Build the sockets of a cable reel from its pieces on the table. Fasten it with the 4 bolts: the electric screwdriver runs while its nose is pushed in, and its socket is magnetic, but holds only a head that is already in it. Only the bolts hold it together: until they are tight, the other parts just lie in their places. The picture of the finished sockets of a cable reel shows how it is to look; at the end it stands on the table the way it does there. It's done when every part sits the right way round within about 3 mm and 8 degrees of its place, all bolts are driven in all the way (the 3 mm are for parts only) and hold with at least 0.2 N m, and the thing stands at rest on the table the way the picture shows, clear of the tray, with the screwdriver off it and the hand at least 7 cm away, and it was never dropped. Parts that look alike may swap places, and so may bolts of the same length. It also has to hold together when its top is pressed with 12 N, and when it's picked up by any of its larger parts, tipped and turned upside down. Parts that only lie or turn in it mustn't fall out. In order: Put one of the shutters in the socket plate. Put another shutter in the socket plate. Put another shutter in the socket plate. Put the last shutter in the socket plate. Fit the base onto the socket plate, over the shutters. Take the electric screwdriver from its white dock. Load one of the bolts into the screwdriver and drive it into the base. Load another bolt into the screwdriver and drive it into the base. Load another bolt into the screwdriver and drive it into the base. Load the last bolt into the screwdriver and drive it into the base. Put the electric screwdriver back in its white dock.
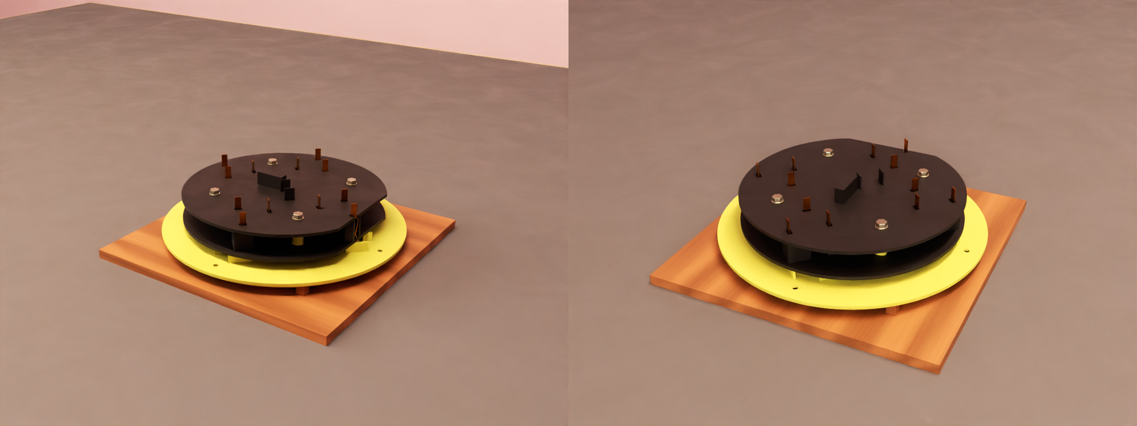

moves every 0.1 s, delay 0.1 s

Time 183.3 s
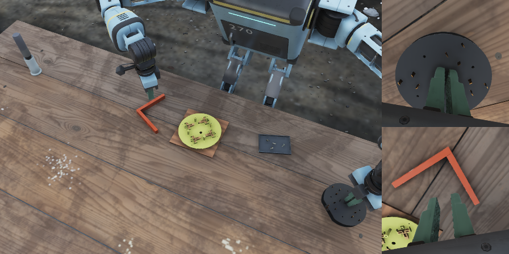C555 R451743456500600500465500594017e417685524 L608748352483598505534510407005e655691418

B500469500
B500467500
B500466500
B500466501
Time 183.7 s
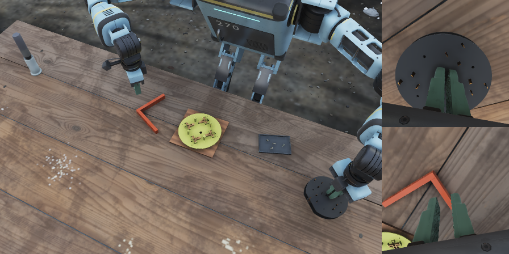C555 R439743463500600500465500594017e405685530 L595748358483598505534510406005e643691423

B500468501
B499472500
B499476500
B500481500
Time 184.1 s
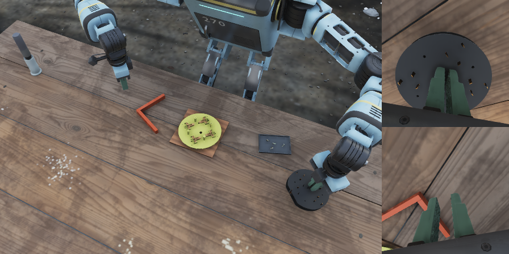C555 R426743469500600500465500594017e393685536 L583748365483598505534510407005e630691430

B500487500
B500494500
hold
hold
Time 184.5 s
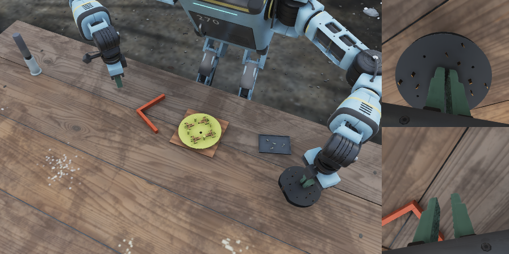C555 R422743471500600500465500594017e387685539 L579748367483598505534510407005e625691433

hold
hold
hold
hold
